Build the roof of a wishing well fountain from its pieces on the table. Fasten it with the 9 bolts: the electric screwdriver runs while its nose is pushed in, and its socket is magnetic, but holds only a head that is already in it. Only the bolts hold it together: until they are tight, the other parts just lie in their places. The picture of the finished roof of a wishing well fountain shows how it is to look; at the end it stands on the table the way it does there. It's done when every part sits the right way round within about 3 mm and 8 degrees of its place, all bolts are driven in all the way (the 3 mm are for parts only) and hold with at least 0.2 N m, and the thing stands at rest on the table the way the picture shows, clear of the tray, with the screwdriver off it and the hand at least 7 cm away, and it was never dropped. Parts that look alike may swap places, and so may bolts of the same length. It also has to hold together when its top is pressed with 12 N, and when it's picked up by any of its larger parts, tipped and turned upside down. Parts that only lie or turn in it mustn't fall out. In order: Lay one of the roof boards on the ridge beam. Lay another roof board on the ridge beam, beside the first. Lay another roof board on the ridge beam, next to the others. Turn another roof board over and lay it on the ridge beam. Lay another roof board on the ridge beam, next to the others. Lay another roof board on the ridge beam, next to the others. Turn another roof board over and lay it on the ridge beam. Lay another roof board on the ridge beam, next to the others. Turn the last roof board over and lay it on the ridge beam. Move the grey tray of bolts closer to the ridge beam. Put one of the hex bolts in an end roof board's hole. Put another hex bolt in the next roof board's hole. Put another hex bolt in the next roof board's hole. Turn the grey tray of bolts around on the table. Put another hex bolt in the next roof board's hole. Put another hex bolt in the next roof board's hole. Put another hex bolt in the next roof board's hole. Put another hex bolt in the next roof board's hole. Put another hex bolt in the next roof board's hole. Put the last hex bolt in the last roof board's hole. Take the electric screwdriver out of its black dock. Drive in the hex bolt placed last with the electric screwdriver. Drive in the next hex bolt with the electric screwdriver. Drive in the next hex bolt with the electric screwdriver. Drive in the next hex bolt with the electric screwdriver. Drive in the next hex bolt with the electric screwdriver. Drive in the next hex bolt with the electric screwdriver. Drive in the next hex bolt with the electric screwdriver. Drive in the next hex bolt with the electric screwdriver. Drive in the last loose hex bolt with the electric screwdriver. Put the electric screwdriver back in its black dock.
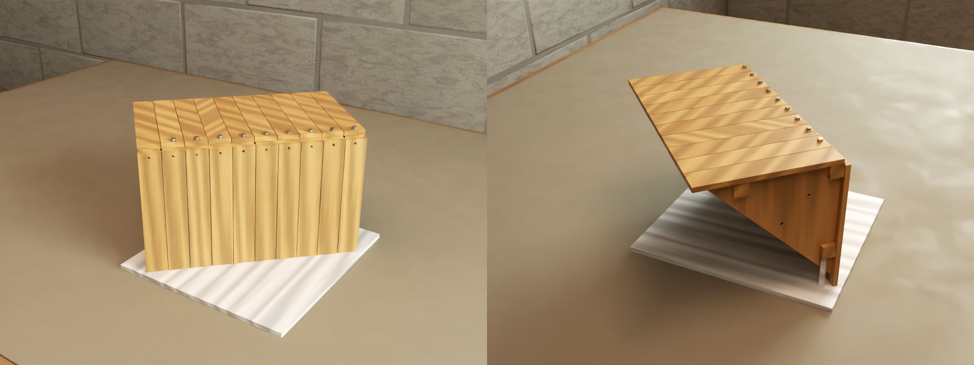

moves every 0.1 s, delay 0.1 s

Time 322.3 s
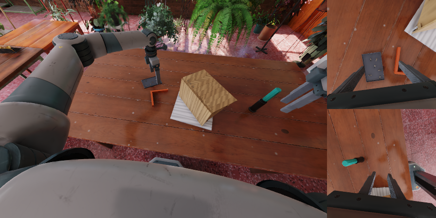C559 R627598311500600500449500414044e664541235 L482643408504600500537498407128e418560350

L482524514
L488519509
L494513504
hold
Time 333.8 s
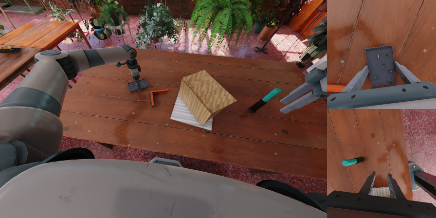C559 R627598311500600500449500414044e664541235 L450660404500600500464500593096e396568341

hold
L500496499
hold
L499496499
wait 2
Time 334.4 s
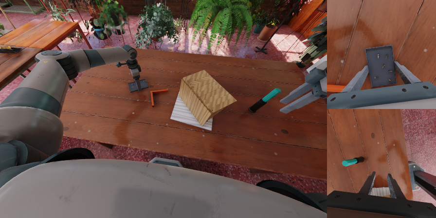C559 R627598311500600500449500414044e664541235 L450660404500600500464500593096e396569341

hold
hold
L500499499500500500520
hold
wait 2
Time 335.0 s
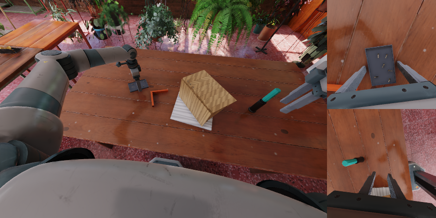C559 R627598311500600500449500414044e664541235 L450660404500600500464500593116e396569342

L498497499500500500512
L498488498
L498481498
L499478498
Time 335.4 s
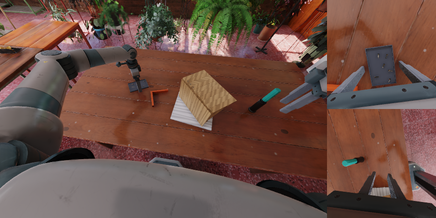C559 R627599311500600500449500414044e664541235 L450658404500600500464500593128e395567341

L500482499
hold
L500495499
hold
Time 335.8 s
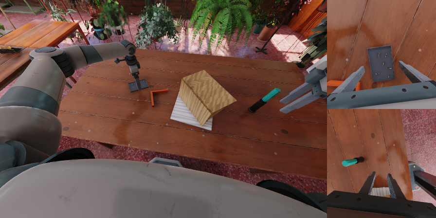C559 R627599311500600500449500414044e664541235 L450653404500600500464500593128e394565342

hold
hold
hold
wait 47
L500497500500501499460
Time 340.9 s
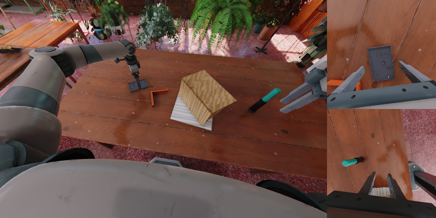C559 R627598311500600500449500414044e664541235 L450653404500600500464500593128e394565342

L502492501500504499460
L503488502500510498460
L504488502501521496460
L503492501501531495460
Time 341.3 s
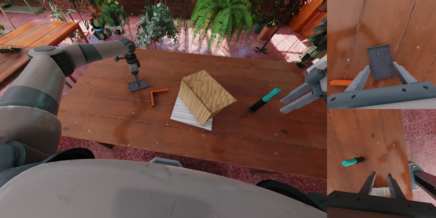C559 R627598311500600500449500414044e664541235 L451650405502600500475500597054e394564342

L502495500501538493470e497500499
L502496499500541493500
L502495499499542492500
L502496498498543493500
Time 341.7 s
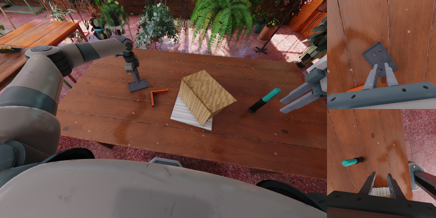C559 R627598311500600500449500414044e664541235 L452648405509600498515500599024e393564341

L502497498497544493500
L501497498496544493500
L500497498496543494500e523502510
L500498497495543495500
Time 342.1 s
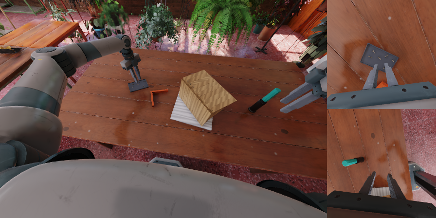C559 R627598311500600500449500414044e664541235 L453647405514598487567500574024e397566343

L499499497495543495500
L499500497494543496500
L498500497493543497500
L498500497493544498500
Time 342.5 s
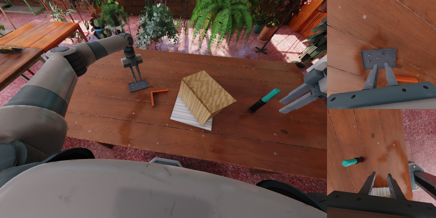C559 R627599311500600500449500414044e664541235 L452648404509596474595500532024e408568346

L497500497493544499500
L496500498493544500500
L494500498493543502500
L494500498493543503500
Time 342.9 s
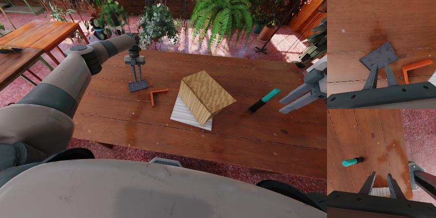C559 R627599311500600500449500414044e664541235 L451649404496594466599499487024e419568349

L494500499493543503500e538498506
Re500502503 L493500500494544504500
L493500501494544505500
L493499502495543505500
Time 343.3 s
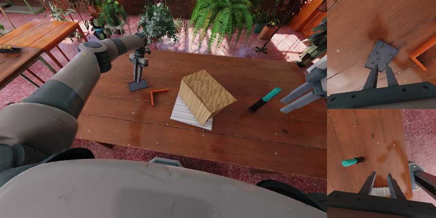C559 R627598311500600500449500414044e664541235 L449648404474590466580500440024e431566351

L493501502495543506500
L494501503496543506500
L495500505497543507500
L495500505498543507500
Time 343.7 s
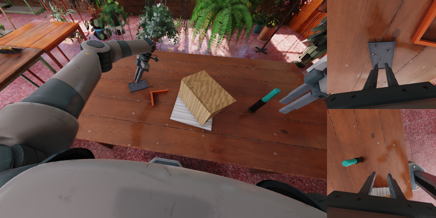C559 R627599311500600500449500414044e664542235 L447650405451586483533500406024e432565351

L496500506499543507500
L497501506500543507500
L498501506501543507500
L500500506502543507500e478487498
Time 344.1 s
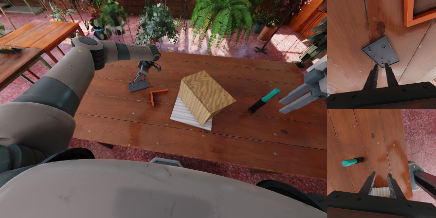C559 R627599311500600500449500414044e664542235 L447650408442581511482501402024e424561351

L501500506502542507500
L502501507503542506500
L502501507504543506500
L503501506505543505500e467488493
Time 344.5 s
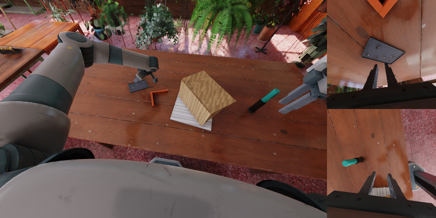C559 R627600311500600500449500414044e664542235 L447651411448576539441500419024e418558350

Re499501503 L505501506505543504500
L507501505505542503500e455502485
L507500503506541503500e450509480
Re500498503 L507502501506539502500e447518476
